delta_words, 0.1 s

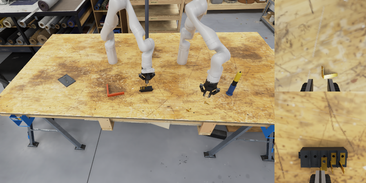R 27 874 935, -1 100 -1, -100 -1 -9, 0. L 443 883 782, 0 100 0, 91 0 -42, 22. Camera 965, -4 73 69, 100 5 0

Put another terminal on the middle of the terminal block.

R down 13 tipaway 0 L open 1
